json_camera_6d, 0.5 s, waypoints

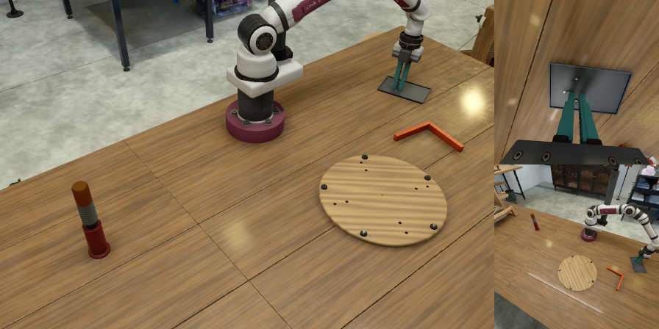R 482 -250 1560, -6 80 59, 86 34 -38, 7. Camera 867, 1 -75 -67
{"arm": {"position": [0.482, -0.250, 1.560], "rotation": [0.504, -0.489, 0.712, 0.862, 0.342, -0.375], "gripper": 0.007}}

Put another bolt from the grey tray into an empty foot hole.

{"arm": {"position": [0.482, -0.252, 1.558], "rotation": [0.504, -0.489, 0.712, 0.862, 0.341, -0.375], "gripper": 0.004}}
